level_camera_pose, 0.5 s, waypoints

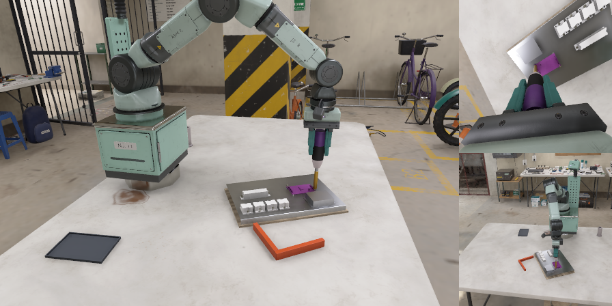R 251 347 867, -1 100 0, -98 -1 19, 33. Camera 1271, -1 37 93, 100 2 0
R563587467499600500402499519033

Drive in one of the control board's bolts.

R563588467499600500402500519000
